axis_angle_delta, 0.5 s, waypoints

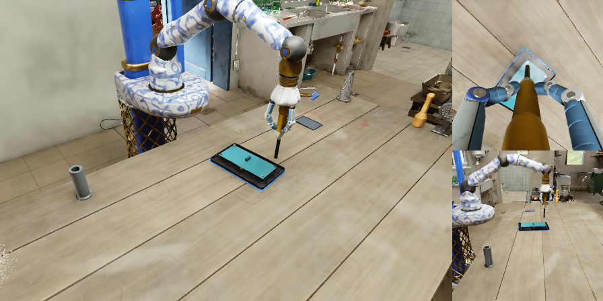R 652 73 199, 0 2 -100, 26 -97 -2, 21, tips 0 -20 146, 15 10 146, -15 8 146. Base. Camera 1153 -641 679, -60 56 -57, 66 75 4

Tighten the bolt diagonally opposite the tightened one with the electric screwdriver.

position: 0.4 0.2 0.1; rotation: 0.30 -0.95 0.04 0.4; gripper: 2.8; thumb: 0.0 3.3 -2.1; index: -3.8 -2.4 -3.6; middle: 3.8 -2.2 -3.5
